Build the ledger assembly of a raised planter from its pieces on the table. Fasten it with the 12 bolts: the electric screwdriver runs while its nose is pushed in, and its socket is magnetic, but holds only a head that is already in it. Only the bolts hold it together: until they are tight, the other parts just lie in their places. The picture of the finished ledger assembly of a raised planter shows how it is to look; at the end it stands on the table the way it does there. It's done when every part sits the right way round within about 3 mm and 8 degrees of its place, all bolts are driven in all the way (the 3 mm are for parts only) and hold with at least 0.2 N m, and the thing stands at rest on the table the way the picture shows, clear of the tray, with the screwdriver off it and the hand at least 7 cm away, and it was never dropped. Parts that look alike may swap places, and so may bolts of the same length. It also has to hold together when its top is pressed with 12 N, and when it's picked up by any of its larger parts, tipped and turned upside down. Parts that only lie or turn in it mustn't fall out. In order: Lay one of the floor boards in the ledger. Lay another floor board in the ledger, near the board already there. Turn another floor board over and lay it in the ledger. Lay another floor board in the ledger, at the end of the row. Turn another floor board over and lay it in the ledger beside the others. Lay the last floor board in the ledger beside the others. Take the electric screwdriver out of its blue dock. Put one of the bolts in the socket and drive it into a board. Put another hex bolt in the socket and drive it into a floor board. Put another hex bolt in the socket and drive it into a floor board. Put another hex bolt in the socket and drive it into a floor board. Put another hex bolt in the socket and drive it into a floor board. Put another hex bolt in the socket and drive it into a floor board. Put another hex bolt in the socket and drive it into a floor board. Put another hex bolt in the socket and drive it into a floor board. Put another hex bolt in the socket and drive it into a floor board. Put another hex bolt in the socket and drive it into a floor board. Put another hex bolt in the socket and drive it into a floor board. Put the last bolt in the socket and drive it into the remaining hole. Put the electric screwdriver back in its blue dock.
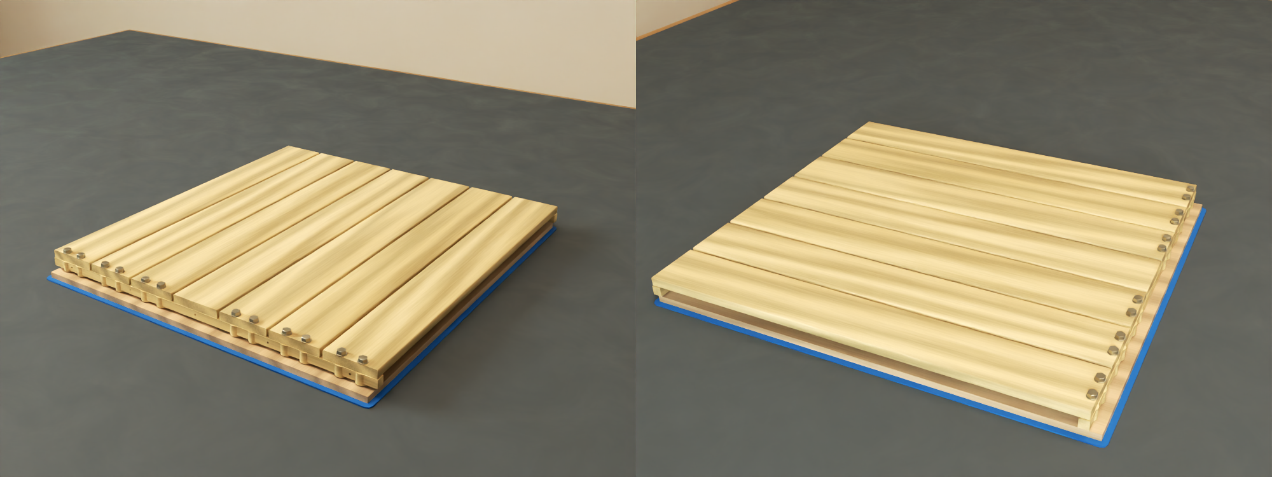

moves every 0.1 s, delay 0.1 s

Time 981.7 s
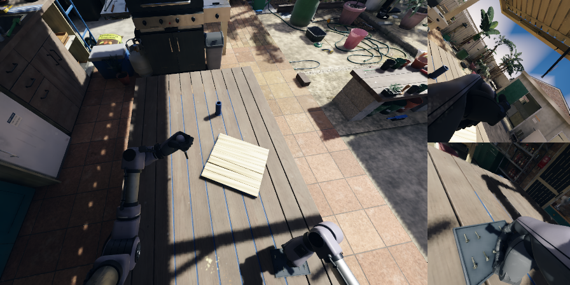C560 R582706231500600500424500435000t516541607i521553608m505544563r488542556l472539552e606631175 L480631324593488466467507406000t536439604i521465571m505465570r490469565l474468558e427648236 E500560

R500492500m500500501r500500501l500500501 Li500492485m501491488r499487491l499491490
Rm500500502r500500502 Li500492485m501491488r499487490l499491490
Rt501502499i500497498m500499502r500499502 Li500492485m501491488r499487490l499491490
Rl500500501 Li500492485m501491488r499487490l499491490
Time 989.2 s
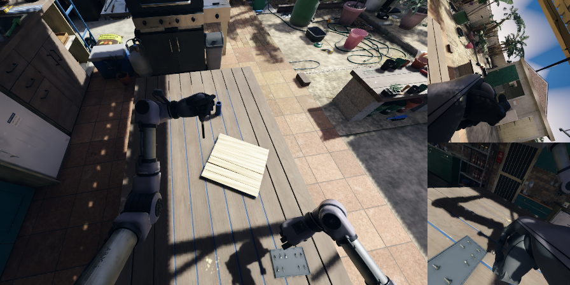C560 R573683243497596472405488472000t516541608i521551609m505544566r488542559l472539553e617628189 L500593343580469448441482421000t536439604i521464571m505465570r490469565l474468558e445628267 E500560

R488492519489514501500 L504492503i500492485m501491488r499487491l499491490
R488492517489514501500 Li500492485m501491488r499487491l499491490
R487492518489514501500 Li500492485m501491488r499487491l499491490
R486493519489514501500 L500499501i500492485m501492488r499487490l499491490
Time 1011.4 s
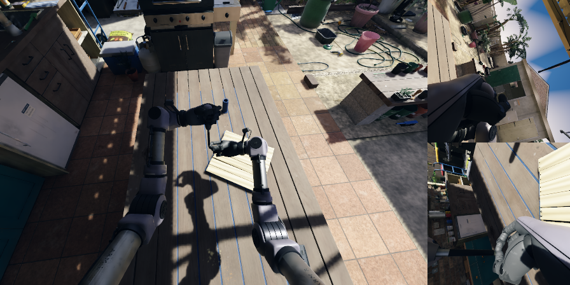C560 R498658331404485476474577558000t516542608i521551609m505544566r488542559l472539553e548647244 L511611339577468445438480424000t536439604i521464571m505465570r490469564l474468558e453634264 E500560

R500500500 Li500492485m501491488r500487491l499491490
R499502499 Li500492485m501491488r500487491l499491490
R499503499 Li500492485m501491488r500487491l499491490
Li500492485m501491488r500487490l499491491
L500499500i500492485m501491488r500487490l499491491
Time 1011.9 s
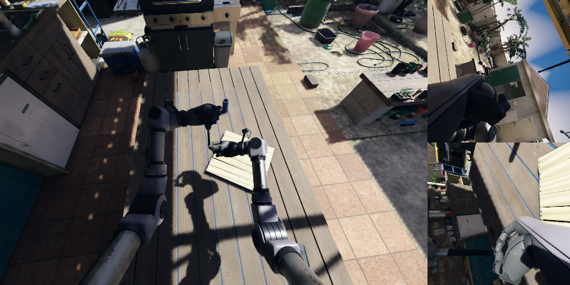C560 R498659331404485476474577558000t516542608i521551609m505544566r488542559l472539553e548648244 L511611339577468445438480424000t536439604i521464571m505465570r490469565l474468558e453634264 E500560

Li500492486m501491488r500487491l499491490
Li500492486m501491488r500487491l499491490
Li500492485m501491488r500487491l499491490
R500500501 Li500492485m501491488r500487491l499491490
Li500492485m501491488r500487491l499491490
Li500492485m501491488r500487491l499491490
R500500500 Li500492485m501491488r500487490l499491490
Li500492485m501491488r500487490l499491490
Li500492486m501491488r500487490l499491490
Li500492486m501491488r500487491l499491491
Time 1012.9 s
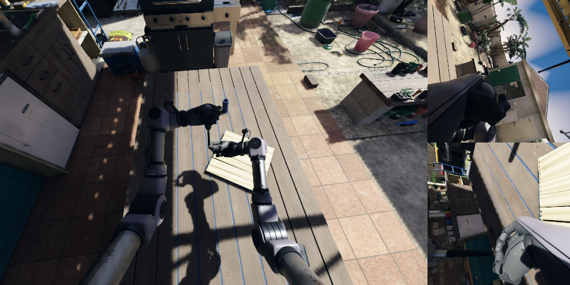C560 R498659331404485476474577558000t516542608i521551609m505544566r488542559l472539553e548648244 L511611339577468445438480424000t536439604i521464571m505465570r490469564l474468558e453634264 E500560

Li500492486m501491488r500487491l499491491
Li500492485m501491488r500487491l499491490
Li500492485m501491488r500487491l499491490
Li500492485m501491488r500487491l499491490
Li500492485m501491488r500487491l499491490
Li500492485m501491488r500487491l499491490
R500499501 Li500492485m501491488r500487491l499491490
R500497501 Li500492485m501491488r500487490l499491490
R500497501 Li500492485m501491488r500487490l499491490
R500498501 Li500492486m501491488r500487491l499491490
Li500492486m501491488r500487491l499491490
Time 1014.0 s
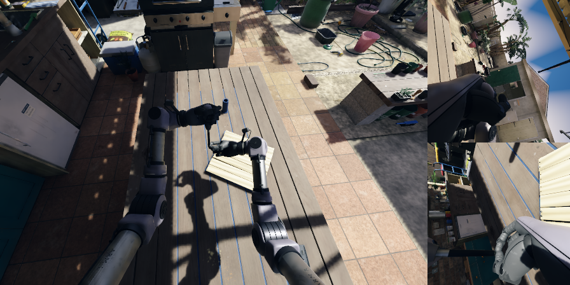C560 R498658331404485476474577558000t516542608i521551609m505544566r488542559l472539553e548647244 L511611339577468445438480424000t536439604i521464571m505465570r490469564l474468558e453634264 E500560

Li500492486m501491488r500487491l499491491
Li500492485m501491488r500487491l499491491
Li500492485m501491488r500487491l499491490
Li500492485m501491488r500487491l499491490
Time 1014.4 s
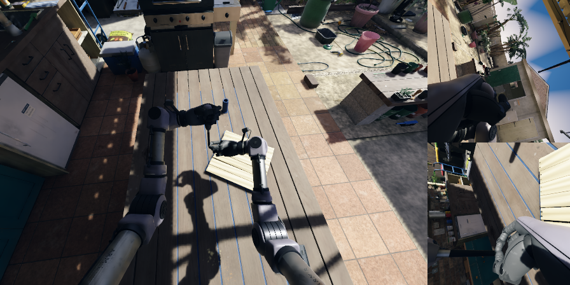C560 R498658331404485476474577558000t516542607i521551609m505544566r488542559l472539553e548647245 L511611339577468445438480424000t536439604i521464571m505465570r490469565l474468558e453634264 E500560

Li500492485m501491488r500487491l499491490
Li500492485m501491488r500487490l499491490
Li500492485m501491488r500487490l499491490
Li500492485m501491488r500487491l499491490
Li500492486m501491488r500487491l499491491
Li500492486m501491488r500487491l499491491
Li500492485m501491488r500487491l499491491
Li500492485m501491488r500487491l499491490
